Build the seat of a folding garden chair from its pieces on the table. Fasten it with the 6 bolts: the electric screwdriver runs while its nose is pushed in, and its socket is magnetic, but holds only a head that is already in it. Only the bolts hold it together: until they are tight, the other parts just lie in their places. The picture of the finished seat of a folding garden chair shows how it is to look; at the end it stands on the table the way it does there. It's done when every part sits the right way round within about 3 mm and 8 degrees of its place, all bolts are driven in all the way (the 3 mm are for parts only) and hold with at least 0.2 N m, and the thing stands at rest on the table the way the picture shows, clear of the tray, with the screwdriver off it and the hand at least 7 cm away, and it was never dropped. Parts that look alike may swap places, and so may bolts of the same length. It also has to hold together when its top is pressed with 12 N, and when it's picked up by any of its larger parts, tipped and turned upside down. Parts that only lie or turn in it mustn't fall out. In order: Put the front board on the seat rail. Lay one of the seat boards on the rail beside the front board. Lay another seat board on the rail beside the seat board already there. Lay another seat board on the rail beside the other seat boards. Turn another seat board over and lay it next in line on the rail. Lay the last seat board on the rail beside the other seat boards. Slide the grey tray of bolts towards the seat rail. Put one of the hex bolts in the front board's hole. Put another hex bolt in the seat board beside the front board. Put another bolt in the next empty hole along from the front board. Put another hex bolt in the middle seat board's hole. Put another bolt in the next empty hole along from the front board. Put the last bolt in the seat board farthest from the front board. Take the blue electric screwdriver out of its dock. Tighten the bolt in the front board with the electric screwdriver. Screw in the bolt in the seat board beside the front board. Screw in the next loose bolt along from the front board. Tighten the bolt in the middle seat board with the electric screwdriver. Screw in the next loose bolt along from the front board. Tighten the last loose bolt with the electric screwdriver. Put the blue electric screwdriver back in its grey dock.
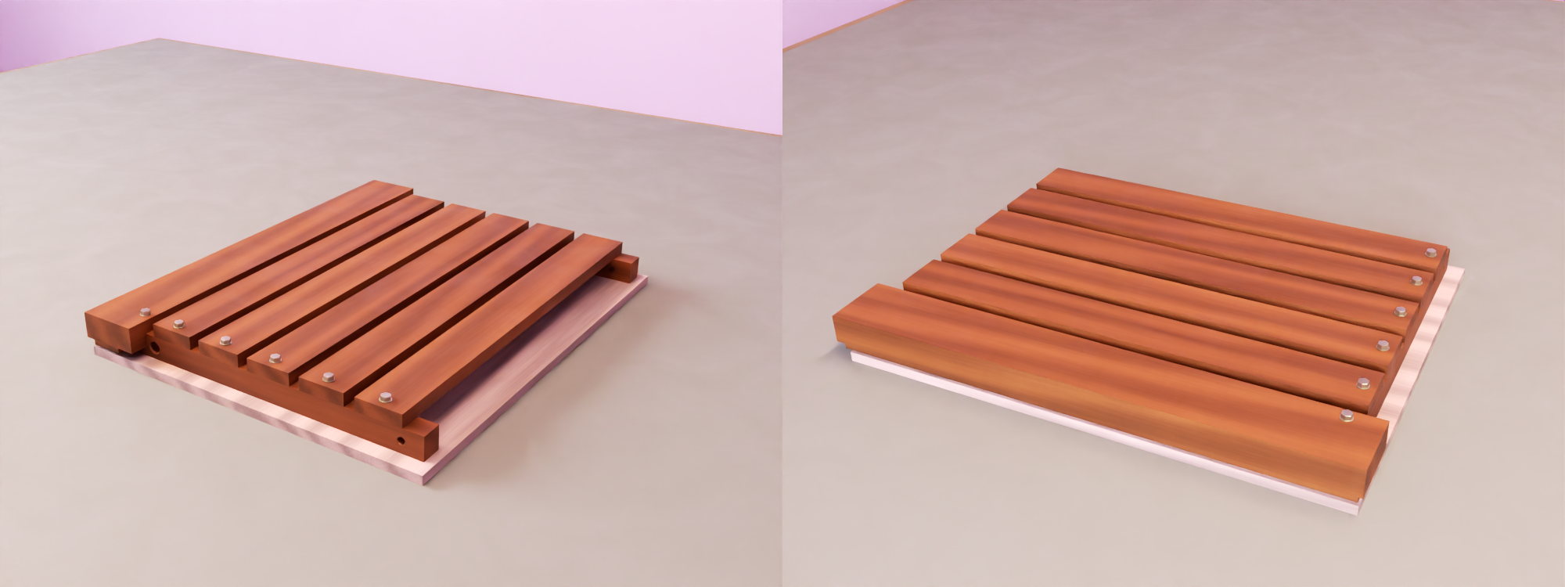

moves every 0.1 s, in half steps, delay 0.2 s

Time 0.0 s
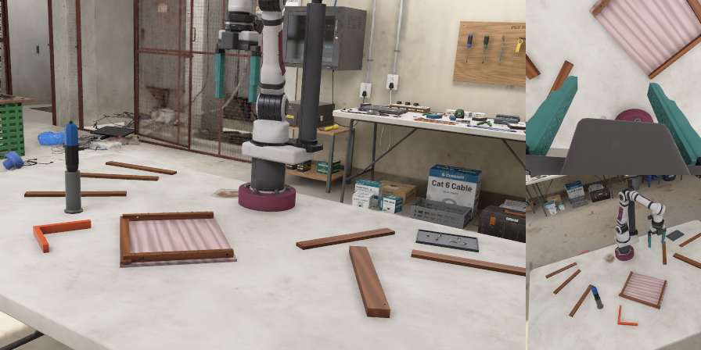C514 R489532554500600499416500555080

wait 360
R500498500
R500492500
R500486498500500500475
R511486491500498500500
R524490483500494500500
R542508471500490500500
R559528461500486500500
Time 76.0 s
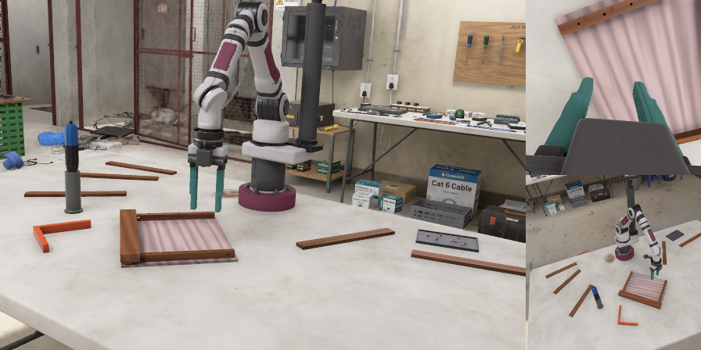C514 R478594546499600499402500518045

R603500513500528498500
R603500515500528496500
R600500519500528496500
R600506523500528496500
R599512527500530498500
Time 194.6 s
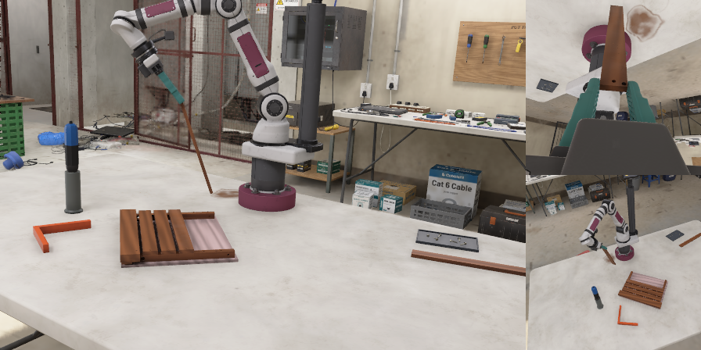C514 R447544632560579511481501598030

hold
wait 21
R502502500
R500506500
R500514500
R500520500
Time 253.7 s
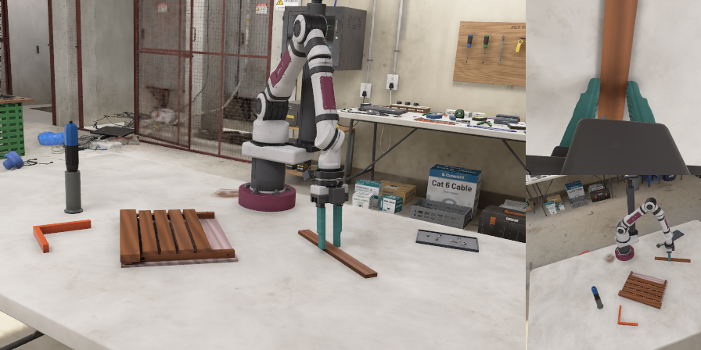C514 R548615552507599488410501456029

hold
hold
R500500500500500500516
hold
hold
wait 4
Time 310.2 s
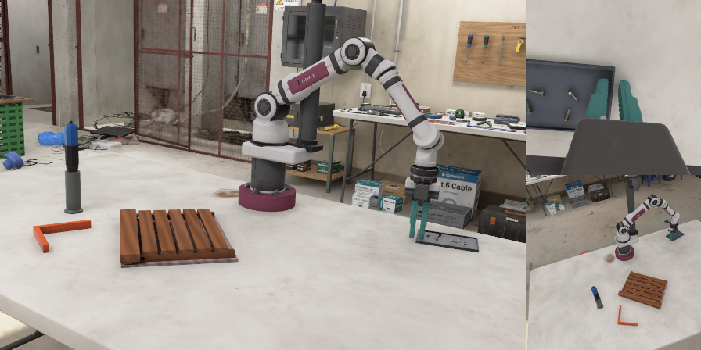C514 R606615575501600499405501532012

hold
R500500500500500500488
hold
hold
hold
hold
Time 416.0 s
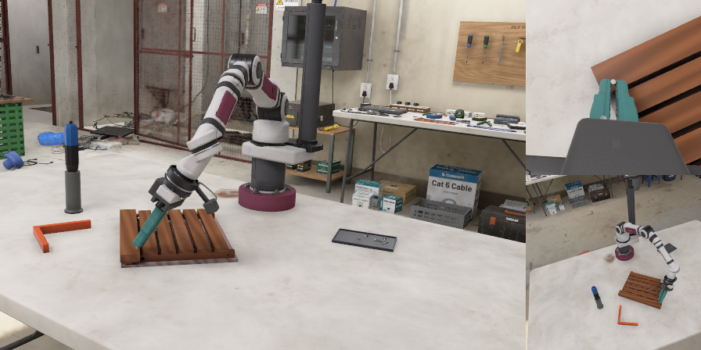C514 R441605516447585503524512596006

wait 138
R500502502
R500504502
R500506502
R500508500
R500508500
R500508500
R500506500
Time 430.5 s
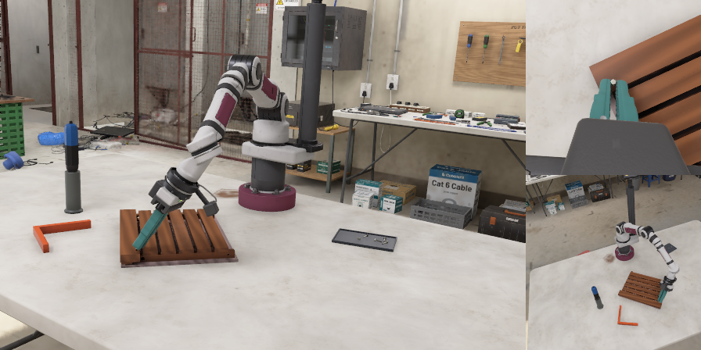C514 R441607516447585503524512596006

hold
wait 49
R500500500500500500514
R500500500500500500506
hold
hold
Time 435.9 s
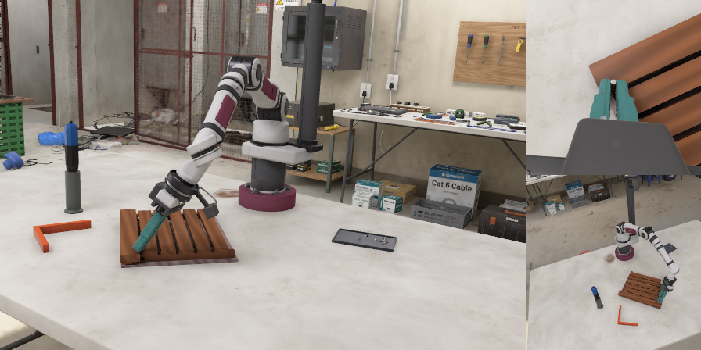C514 R441607516447585503524512596006

R500500500
R500498500
R502492500
R506480499
R506476499
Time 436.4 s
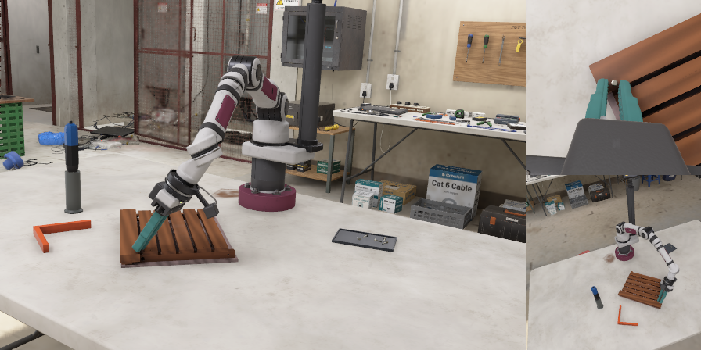C514 R441607516447585503524512596012

R504480499
R504488499
R502494500
hold
hold
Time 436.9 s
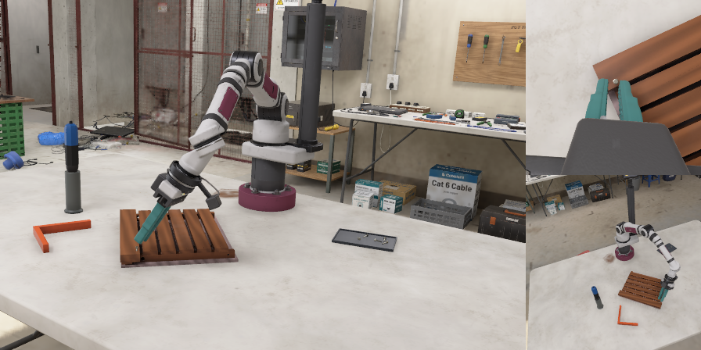C514 R442602516447585503524512596012

hold
hold
hold
hold
hold
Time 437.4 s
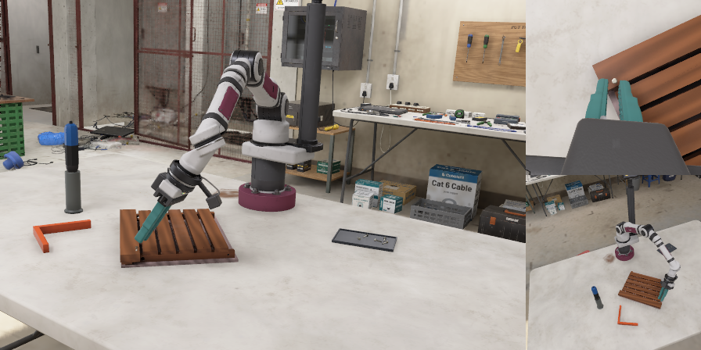C514 R442602516447585503524512596012

hold
hold
hold
hold
hold
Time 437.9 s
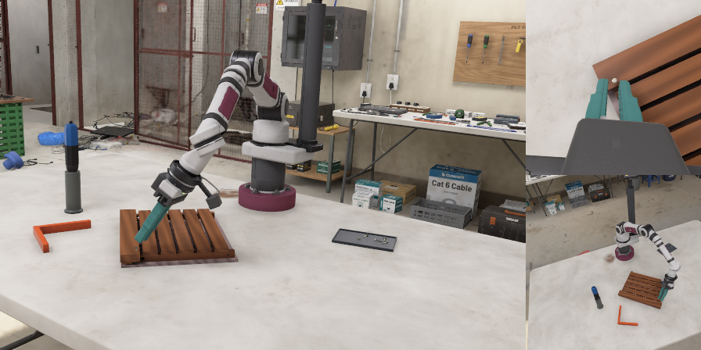C514 R442602516447585503524512596012

hold
hold
hold
hold
hold
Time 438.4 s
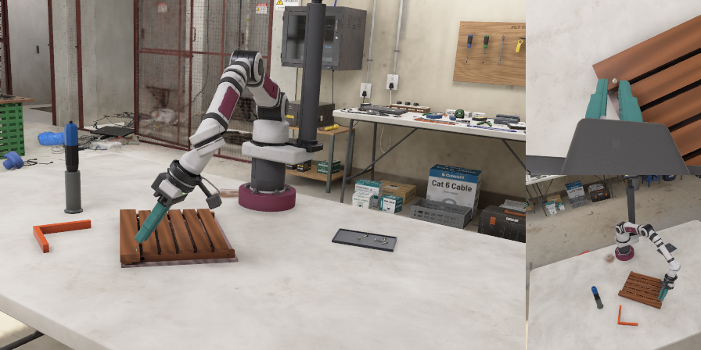C514 R442602516447585503524512596012

hold
hold
hold
hold
hold
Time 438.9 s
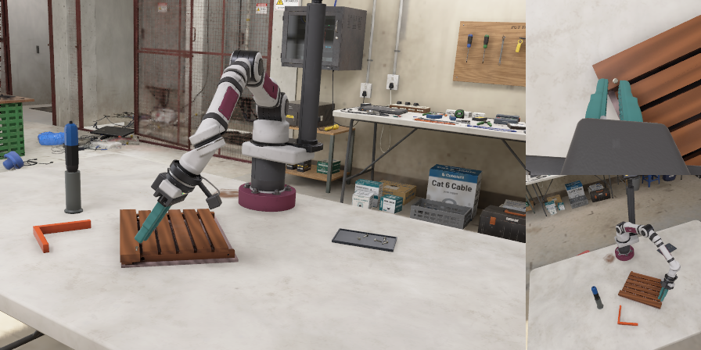C514 R442602516447585503524512596012

hold
hold
hold
hold
hold
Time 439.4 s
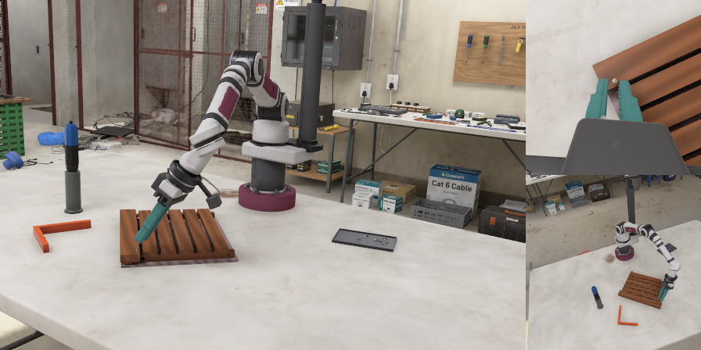C514 R442602516447585503524512596012

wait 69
R500498500
R502492500500498498500
R510486503502496496503
R529480512507490493500
R550476518510482487500
R573482527515472480496
R591486534519464474500
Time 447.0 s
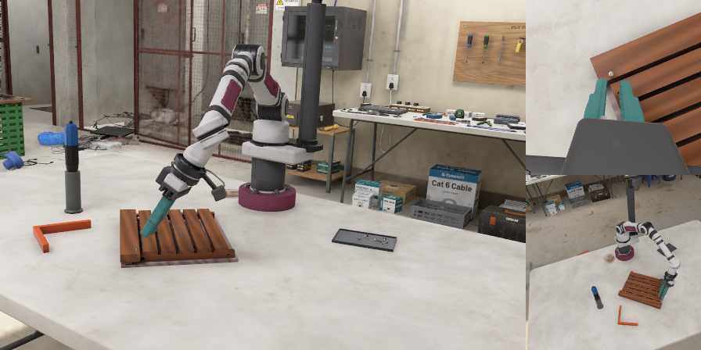C514 R447599517450586502519508598015

R602490539524460471500
R606492540524458471500
R602494537524458471500
R598496537526460471500
R600498539526460471500
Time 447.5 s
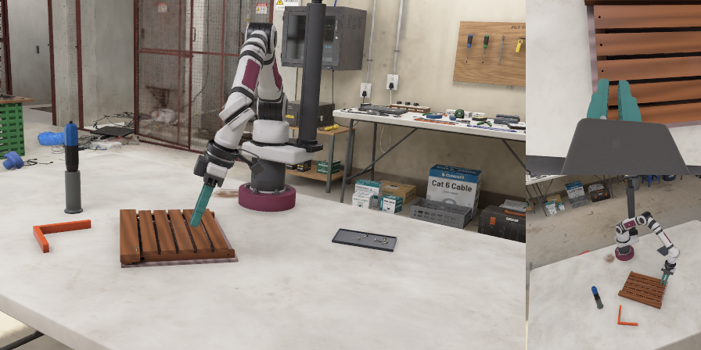C514 R472596527469595505484490598010

R602500541526458471500
R601502543526458473500
R601502543528458473500
R602502541528458473500
R600504541528460473500
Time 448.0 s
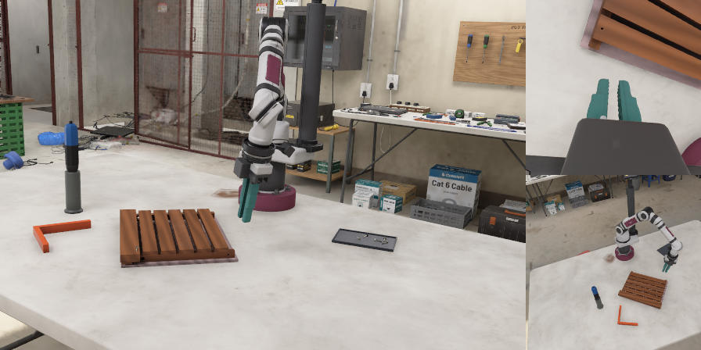C514 R499596538487597519445477580010

R597506543528460473500
R597508544527460475500
R597510544527460475500
R599512543529460475500
R600516541531460476500
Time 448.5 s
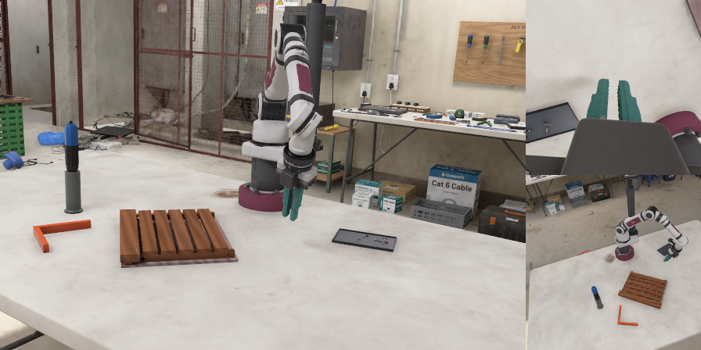C514 R526598550496592540415476547010

R599520543531460476500
R597522544531462476500
R593522544531462476500
R590524542531464478500
R584530537529470479500
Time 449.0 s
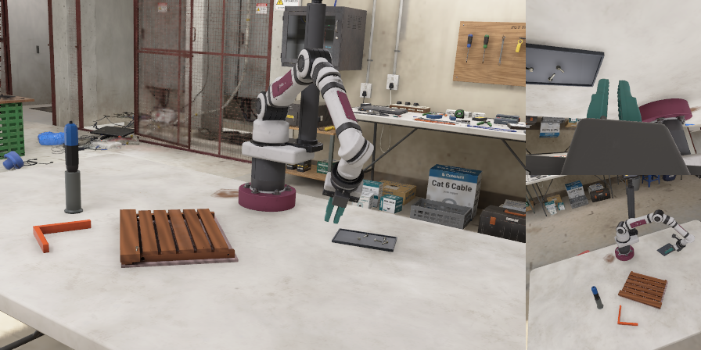C514 R552602562494578563401487507010

R565534528522478485500
R542534519513486490500
R519528508507492495500
R506518501
R502508498
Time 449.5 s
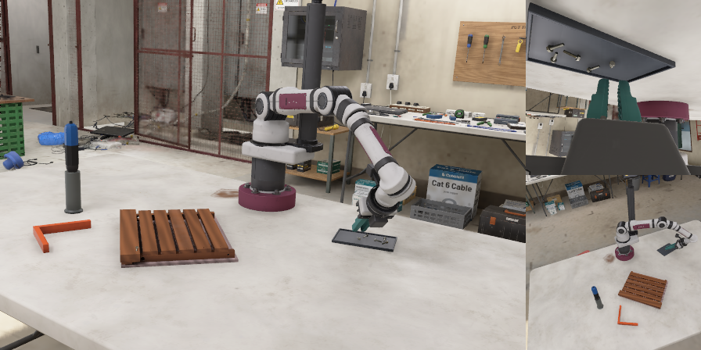C514 R568610571487565575401500483010

hold
hold
R500500500
hold
hold
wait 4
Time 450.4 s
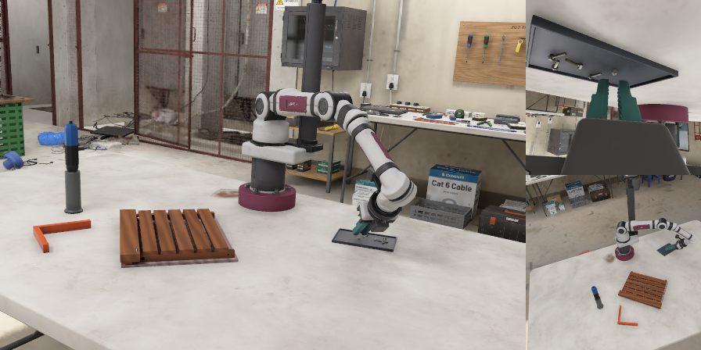C514 R568611570487565575402501482010

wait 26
R500502500500502500500
R500504500500506500500
R500506500500508500500
R500510498
R500512500500504500500
R500510500
R500506500
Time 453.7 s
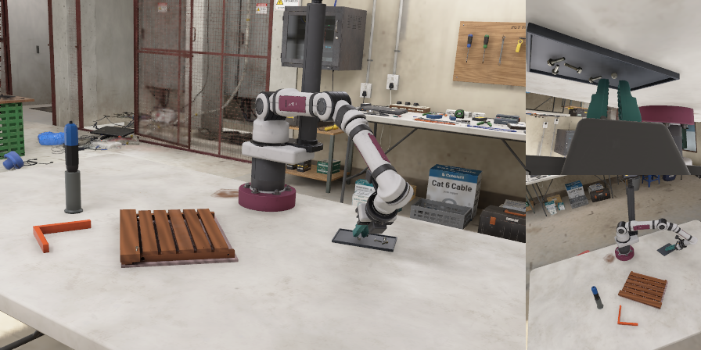C514 R568613570490565576401501486010

R502504498
hold
R500500500
R498500502500500500490
hold
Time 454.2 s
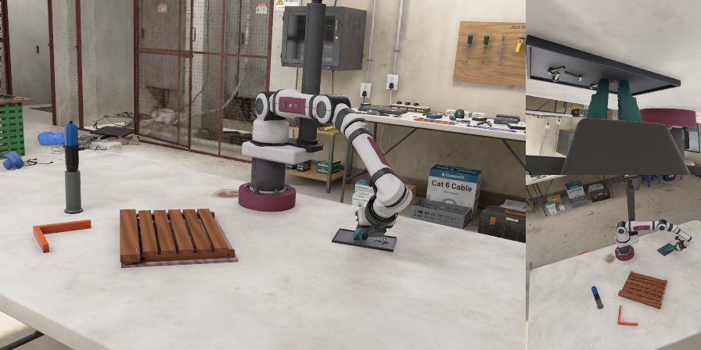C514 R569614570491565576401501488010

R500500500
hold
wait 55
R500498500
R500492498
R496484498498500500500
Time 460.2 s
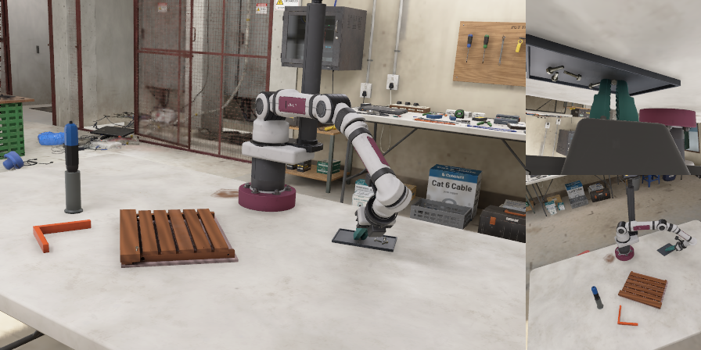C514 R569614570491565576401501488006

R487472494496504503500
R471464488491512507500
R448462479484520512500
R429466471480526518500
R418472465475530521500
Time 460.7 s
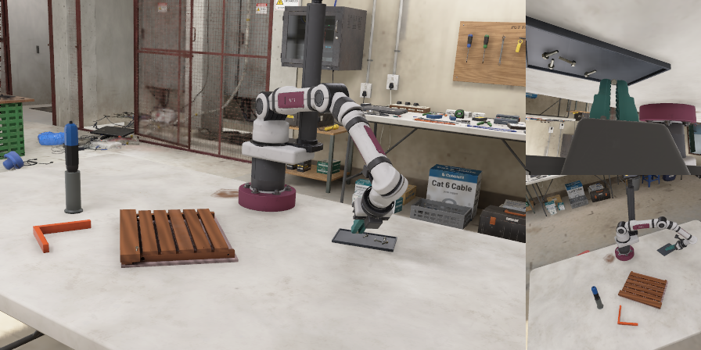C514 R566609569493568573400498492006

R412476461475532525500
R408482458474534527500
R407486458474536527500
R405488458474536527500
R404488460474536527500
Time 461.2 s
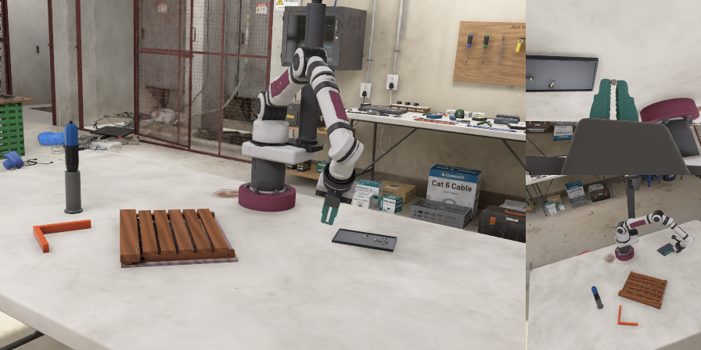C514 R544602559499582558404482523006

R406488462474538527500
R410488462476538527500
R412490461476538527500
R412492459476538527500
R408492458476536529500
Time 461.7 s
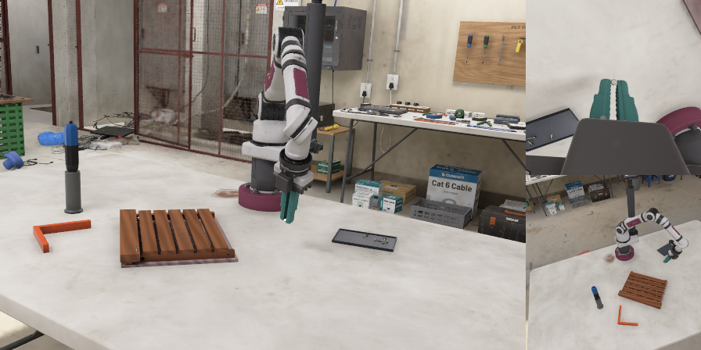C514 R519599547496592538425472559006

R407494458478538530500
R407498458478538530500
R406502460478538530500
R406504460478538530500
R407504458480538530500
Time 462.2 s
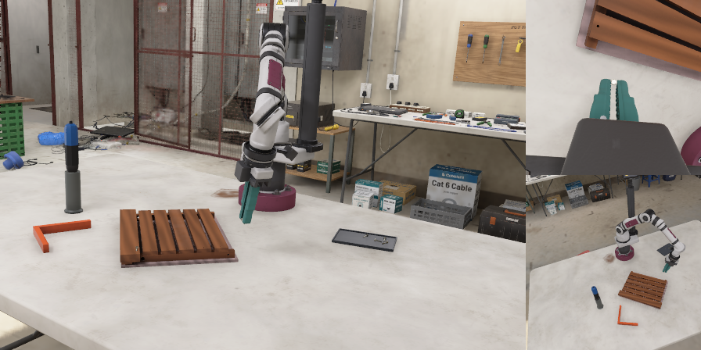C514 R494597536483596523458472586006

R404506460480538530500
R402508461480538532500
R404510464480538532500
R410512464480536532500
R419516470482532528500
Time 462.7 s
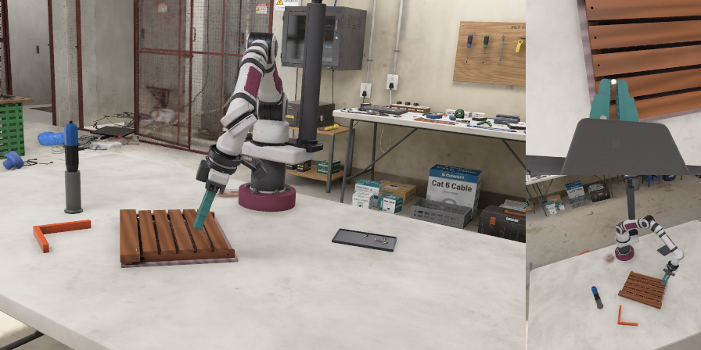C514 R469598525466593515498483599006

R435520476487524525500
R454526484490516517500
R473526491495508509500
R488518497498502504500
R498510500
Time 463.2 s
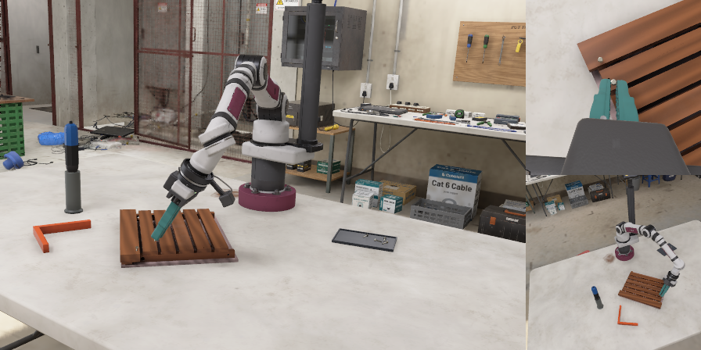C514 R449603518450586514526499597006

R500504500
hold
hold
hold
hold
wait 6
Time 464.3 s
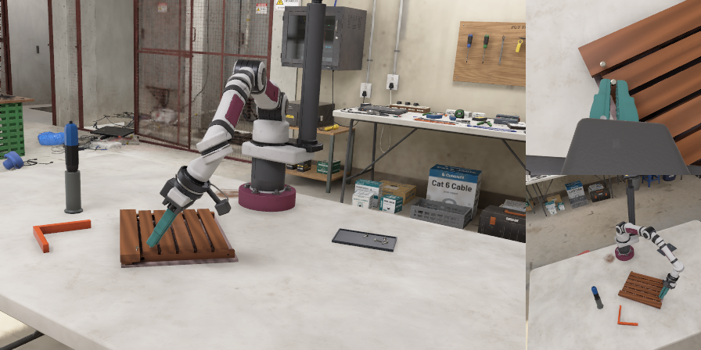C514 R448605518449585513526501596006

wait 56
R500502500500502500500
R500502500498504502500
R502502500498504502500
R502502500498504500500
R502502500498504500500
R500502500
hold
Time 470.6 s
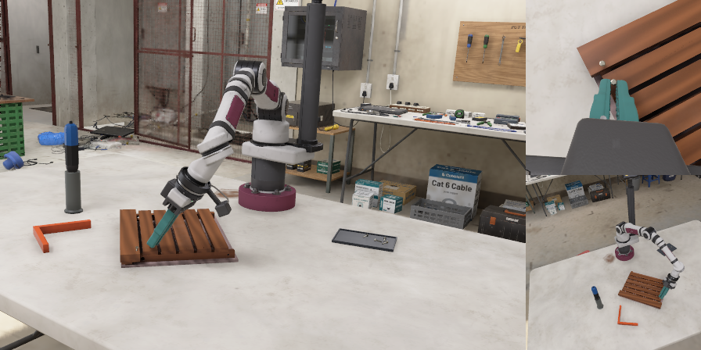C514 R448606518449585514529502596006

hold
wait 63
R500502498
R500504498
R498504498
R498504498
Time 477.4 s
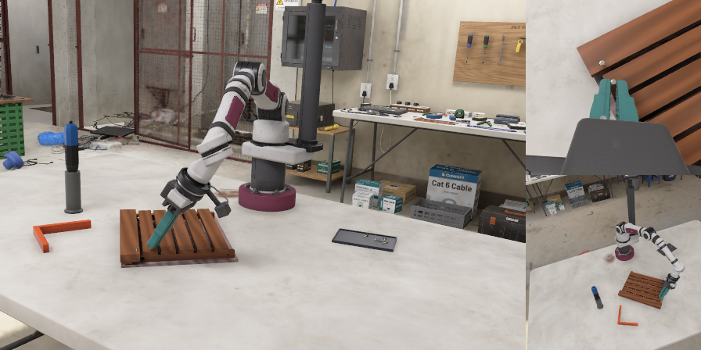C514 R448606518449585514530503595006

R500504500
R502502500
hold
R500500500
R498504500
